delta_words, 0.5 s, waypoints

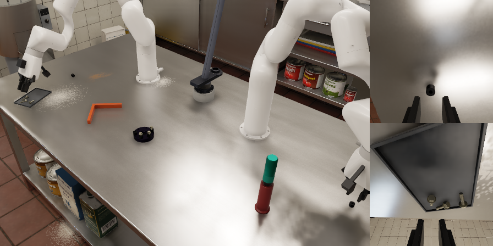R -743 791 1374, -35 82 -45, 78 0 -62, 20. L 537 793 731, 0 100 0, -60 0 80, 29. Camera 861, 0 59 81, 100 0 0

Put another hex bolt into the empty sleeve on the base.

R right 1 down 36 cw 1 L right 0 tipaway 0
